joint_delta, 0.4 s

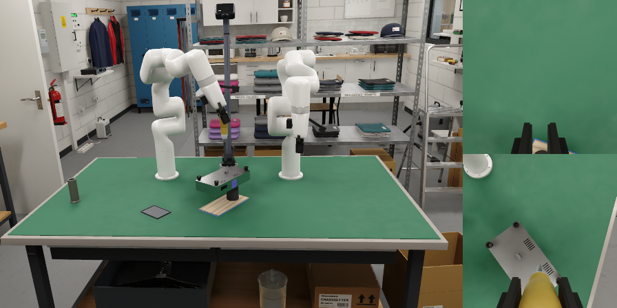R joints 31 4 3 85 21 84 -75, 444 29 415, -11 36 -93, 95 31 1, 35. L joints -1 -26 -1 135 -1 71 78, 402 344 270, 0 0 -100, 98 -18 0, 14. Camera 2058 201 797, -94 -8 -32, -8 100 -3

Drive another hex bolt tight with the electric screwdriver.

R460535474512509480422465
